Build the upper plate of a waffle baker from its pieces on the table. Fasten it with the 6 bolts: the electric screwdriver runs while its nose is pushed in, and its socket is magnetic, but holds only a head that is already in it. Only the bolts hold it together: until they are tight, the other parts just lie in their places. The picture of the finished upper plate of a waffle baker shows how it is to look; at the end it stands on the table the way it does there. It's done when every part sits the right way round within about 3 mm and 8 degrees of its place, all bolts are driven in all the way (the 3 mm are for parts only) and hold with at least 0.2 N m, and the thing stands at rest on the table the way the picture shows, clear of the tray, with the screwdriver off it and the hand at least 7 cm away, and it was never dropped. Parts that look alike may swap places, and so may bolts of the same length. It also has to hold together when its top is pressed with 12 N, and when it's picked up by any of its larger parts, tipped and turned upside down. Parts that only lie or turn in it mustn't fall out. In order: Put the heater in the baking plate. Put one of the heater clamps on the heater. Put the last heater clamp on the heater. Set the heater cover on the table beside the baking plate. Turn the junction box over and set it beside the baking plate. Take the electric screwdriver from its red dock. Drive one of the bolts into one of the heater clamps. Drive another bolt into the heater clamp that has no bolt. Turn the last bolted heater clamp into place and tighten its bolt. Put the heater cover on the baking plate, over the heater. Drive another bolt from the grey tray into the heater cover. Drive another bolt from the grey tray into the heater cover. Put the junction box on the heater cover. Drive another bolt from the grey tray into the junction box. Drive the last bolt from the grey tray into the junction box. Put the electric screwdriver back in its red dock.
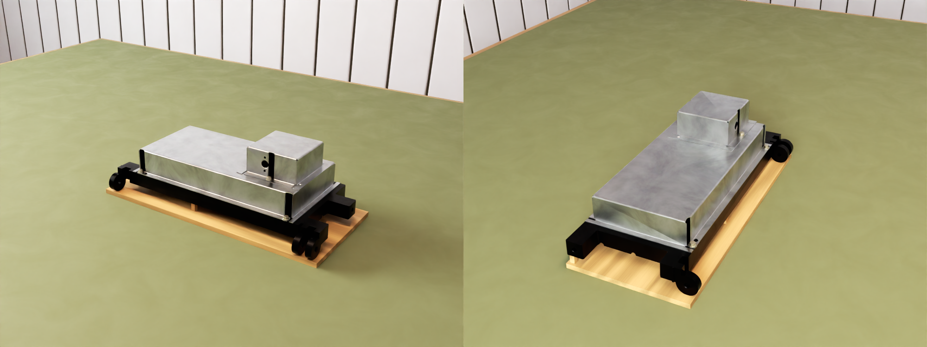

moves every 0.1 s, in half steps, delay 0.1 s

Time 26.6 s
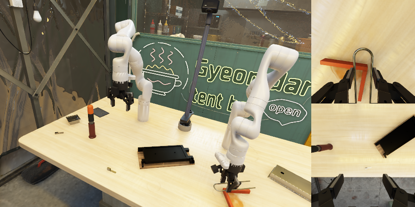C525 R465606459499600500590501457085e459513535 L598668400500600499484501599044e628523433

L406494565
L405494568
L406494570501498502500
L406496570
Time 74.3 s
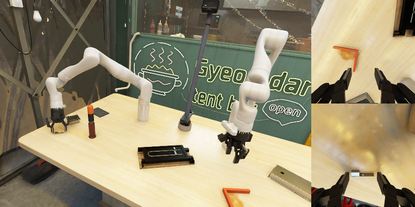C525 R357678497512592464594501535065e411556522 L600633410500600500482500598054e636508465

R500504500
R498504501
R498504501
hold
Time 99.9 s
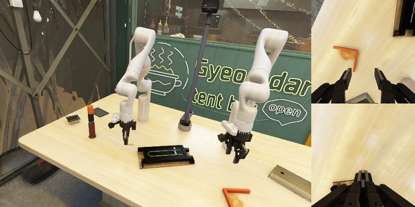C525 R473660458501600499494501600007e489520507 L600633410500600500482500598054e636508465

R548502484500546500500
R549502490500546500500
R551500494500546500500
R550500496500546500500
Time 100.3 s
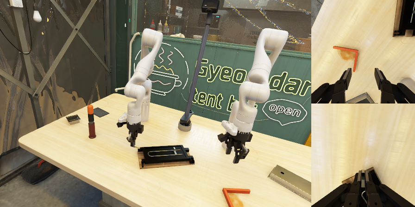C525 R483660455500600499528501596007e499521505 L600633410500600500482500598054e636508465

R548502497500546500500
R549502499500548500500
R549500499500548500500
R548500502500546500500
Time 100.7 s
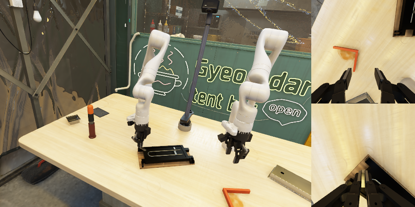C525 R494660455500600499563501578007e509522506 L600633410500600500482500598054e636508465

R548500502500546500500
R548500504500546500500
R548498506500546500500
R548500506500546500500
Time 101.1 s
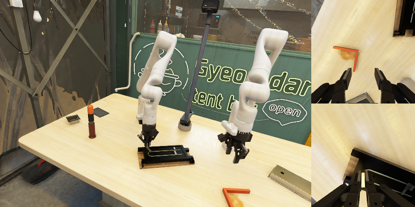C525 R505660456499600499586501552007e519524508 L600633410500600500482500598054e636508465

R546504505500542500500
R538510503500536500500
R526514502500526500500
R517518502499516498500
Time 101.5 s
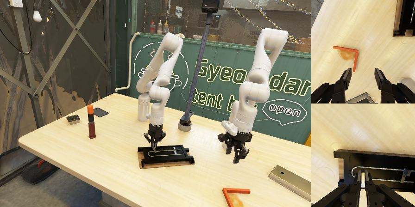C525 R513662457499600499597501525007e528525511 L600633410500600500482500598054e636508465

R510518502499508498500
R504514500
R500508500
hold
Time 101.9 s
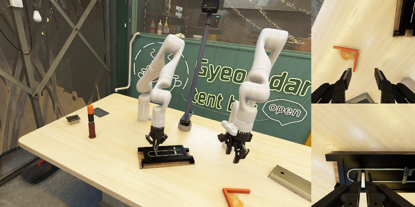C525 R515665457499600499598501520007e530527509 L601633410500600500482500598054e636508465

hold
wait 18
R500502500
hold
R501504502503502501500
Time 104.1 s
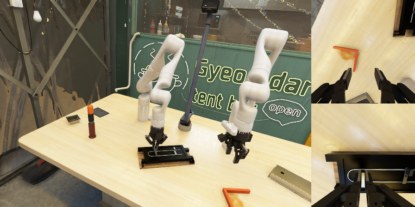C525 R515665458499600499598501520007e530527509 L600633410500600500482500598054e636508465

R501506502
hold
R500504500
hold
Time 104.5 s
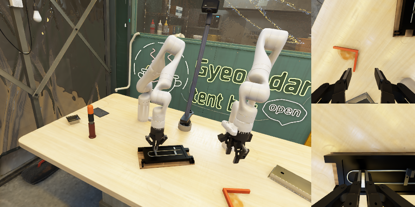C525 R515666458499600500598501519007e531528508 L600633410500600500482500598054e636508465

R500502500
hold
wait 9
R500502500
R500504500
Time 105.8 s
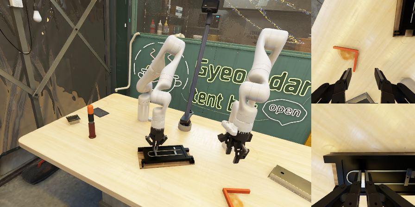C525 R515667458499600500598501519007e531529508 L600633410500600500482500598054e636508465

R498506501
R498506501
hold
R500500500
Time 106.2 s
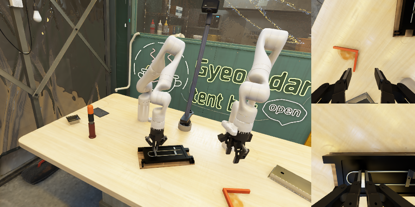C525 R515667458499600500598501519007e531529507 L600633410500600500482500598054e636508465

hold
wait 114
R501500502500500500515
hold
hold
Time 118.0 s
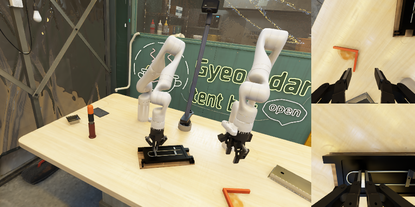C525 R515667458499600500598501519007e531529507 L600633410500600500482500598054e636508465

hold
L504502495
R500496500 L513506486498498501500
R500490500 L526510473497494504500
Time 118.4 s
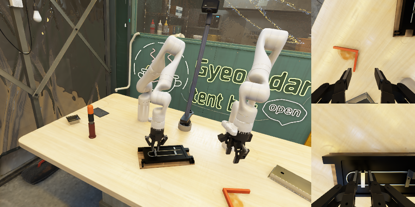C525 R515667458499600500598501519022e531529507 L601633410500600500482500598054e636508465

R499480498 L540514456495490507500
R497472499 L554518440494488510496
R492458502 L567524429492486511500
R481450508 L574526425492484511500
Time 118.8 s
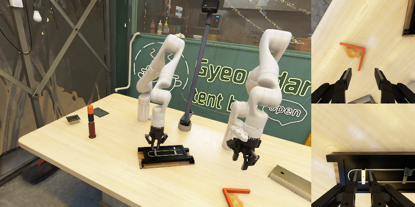C525 R515664458499600500598501519022e530527510 L609636401495600496476502597054e639509461

R461448512 L580526433492484511500
R441454522500500500500 L588524447490484512496
R419458531 L596524468492486511500
R408462539 L603524485492486511500
